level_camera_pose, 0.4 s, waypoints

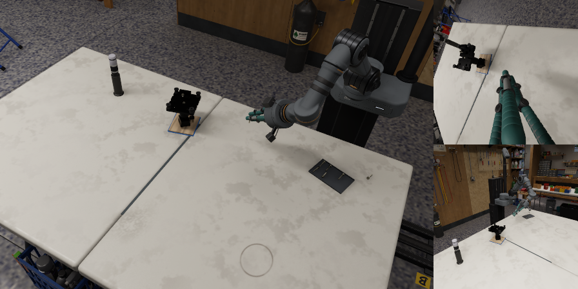R 169 943 1094, -49 62 60, 81 8 58, 8. Base. Camera 1098, 3 71 71, 100 -4 0
R542736524451562560581508558008 B500500500

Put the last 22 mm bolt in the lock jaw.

R509731542433529569566481572000
